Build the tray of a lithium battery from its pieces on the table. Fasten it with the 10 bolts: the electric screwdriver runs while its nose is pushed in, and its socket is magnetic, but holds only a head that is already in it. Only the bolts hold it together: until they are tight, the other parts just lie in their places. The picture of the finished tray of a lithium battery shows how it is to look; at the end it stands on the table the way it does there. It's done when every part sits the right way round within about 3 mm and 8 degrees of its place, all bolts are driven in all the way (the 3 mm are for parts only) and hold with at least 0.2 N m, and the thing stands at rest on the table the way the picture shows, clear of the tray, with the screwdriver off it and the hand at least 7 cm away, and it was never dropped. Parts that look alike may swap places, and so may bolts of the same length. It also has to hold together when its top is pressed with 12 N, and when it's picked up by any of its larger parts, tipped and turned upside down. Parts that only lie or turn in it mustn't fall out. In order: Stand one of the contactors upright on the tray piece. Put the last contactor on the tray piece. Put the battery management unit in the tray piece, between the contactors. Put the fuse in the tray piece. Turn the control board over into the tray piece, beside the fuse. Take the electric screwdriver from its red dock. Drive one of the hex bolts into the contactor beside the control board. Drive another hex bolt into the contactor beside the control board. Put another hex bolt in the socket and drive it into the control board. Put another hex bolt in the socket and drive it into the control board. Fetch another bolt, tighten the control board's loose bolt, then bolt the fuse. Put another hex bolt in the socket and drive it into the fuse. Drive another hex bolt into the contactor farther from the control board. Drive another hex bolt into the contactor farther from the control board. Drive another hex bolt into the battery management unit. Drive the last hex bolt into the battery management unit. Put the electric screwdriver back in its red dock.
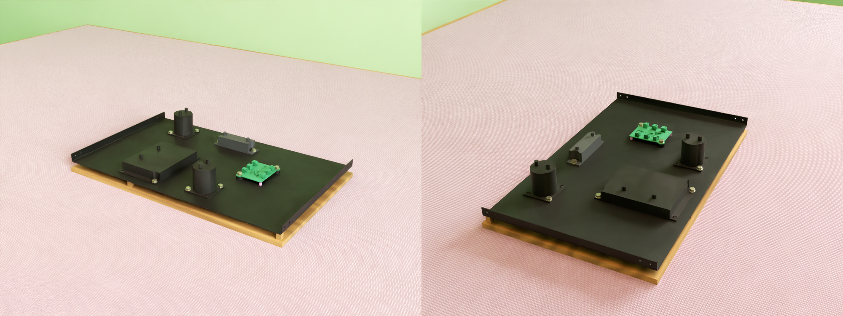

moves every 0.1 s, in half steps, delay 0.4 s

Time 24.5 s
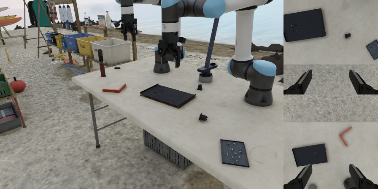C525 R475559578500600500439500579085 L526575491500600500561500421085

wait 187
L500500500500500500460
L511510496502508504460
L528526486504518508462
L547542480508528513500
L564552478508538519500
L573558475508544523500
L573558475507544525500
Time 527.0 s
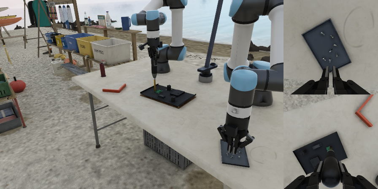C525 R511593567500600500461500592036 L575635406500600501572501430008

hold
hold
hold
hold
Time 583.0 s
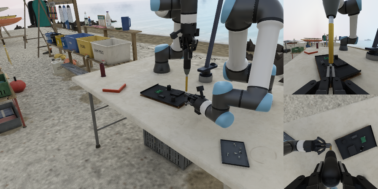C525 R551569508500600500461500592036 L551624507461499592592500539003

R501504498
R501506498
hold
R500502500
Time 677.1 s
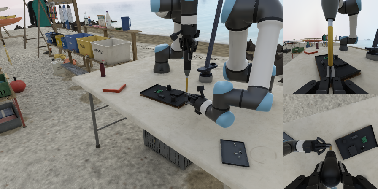C525 R551571508500600500461500592036 L552624506461500592592501539003

hold
hold
hold
hold
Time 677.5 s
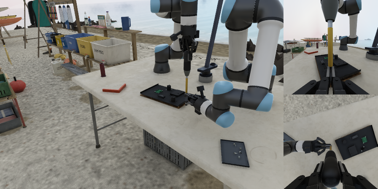C525 R551571508500600500461500592036 L552624506461500592592500539003

hold
hold
hold
hold
R500500503
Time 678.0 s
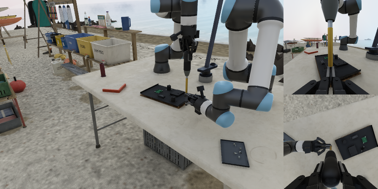C525 R551571508500600500461500592036 L552624506461500592592500539003

R499496504
R501494506
R499496504
R499500502
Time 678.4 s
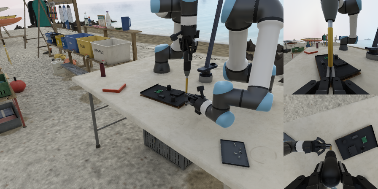C525 R551571508500600500461500592036 L552624506461500592592500539003

R500504500
R500508500
R500510500
R500510500
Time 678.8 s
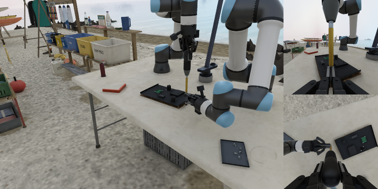C525 R551571509500600500461500592036 L552624506461500592592501539003

R500508500
hold
R501506498
hold
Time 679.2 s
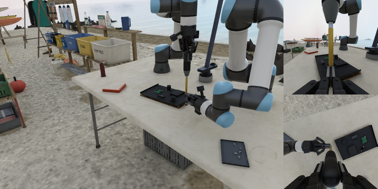C525 R551572509500600500461500592036 L552624506461500592592500539003

hold
hold
R500500500
R500496500
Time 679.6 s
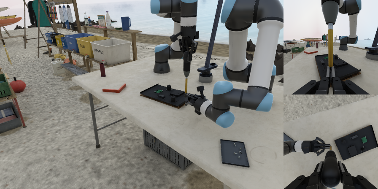C525 R551572509500600500461500592036 L552624506461500592592501539003

R500494500
hold
R500496500
hold
hold
